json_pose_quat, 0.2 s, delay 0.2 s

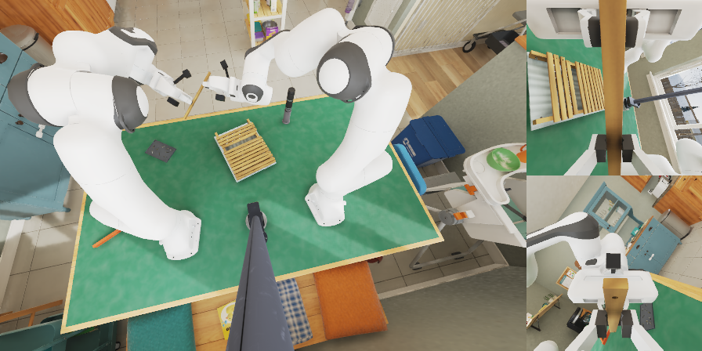R 577 97 315, 32 94 11, 57 -10 -82, 14. L 535 185 278, -60 -73 -34, -57 9 82, 15. Camera -105 -11 887, 35 -7 -93, -21 -98 0
{"right": {"position": [0.577, 0.097, 0.315], "rotation": [0.664, -0.662, -0.094, -0.334], "gripper": 0.014}, "left": {"position": [0.535, 0.185, 0.278], "rotation": [0.573, 0.674, -0.464, -0.051], "gripper": 0.015}}

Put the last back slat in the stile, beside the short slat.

{"right": {"gripper": 0.030}, "left": {"gripper": 0.000}}
